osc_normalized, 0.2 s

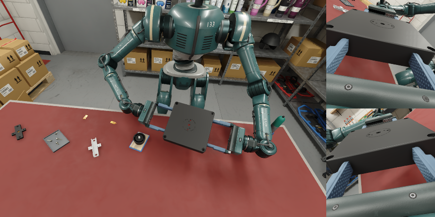R 445 -102 150, 26 97 -3, 89 -25 -38, 99. L 503 102 150, -29 -96 -4, -89 25 38, 100. Base. Camera 901 -111 677, -70 -2 -71, -8 100 5

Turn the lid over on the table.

[0.001, 0.002, 0.020, 0.099, 0.229, -0.022, -0.81, -0.005, 0.000, 0.021, 0.035, 0.240, 0.018, -0.83, 0.000, 0.000, 0.000]
